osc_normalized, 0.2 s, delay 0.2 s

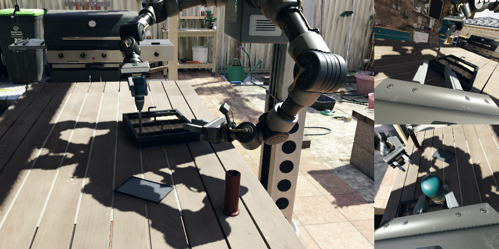R 491 175 203, -21 74 -64, 96 27 0, 36. L 312 323 131, 81 -58 -2, -58 -81 1, 40. Base. Camera 407 1458 543, -7 -94 -34, -100 7 2

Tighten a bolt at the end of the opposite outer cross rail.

[0.001, 0.000, -0.040, 0.000, 0.000, 0.000, 0.52, 0.000, 0.000, 0.000, 0.000, 0.000, 0.000, 0.26, 0.000, 0.000, 0.000]
